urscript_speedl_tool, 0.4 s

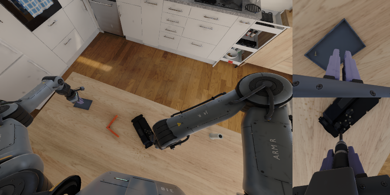R 67 649 -3, -3 100 2, 1 -2 100, 30. L -565 798 285, -1 100 -8, 44 -7 -90, 12. Base. Head 10 68. Camera 864, 0 93 38, 100 0 0

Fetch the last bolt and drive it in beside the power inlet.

speedl(in_tool([0.000, 0.000, 0.000, 0.00, 0.00, 0.00]), a=5) # right
rq_move(252) # right
speedl(in_tool([-0.088, -0.106, 0.028, 0.07, -0.23, -0.10]), a=5) # left
rq_move(222) # left
set_base([0.000, 0.000, 0.000])
set_head([0.00, 0.00])
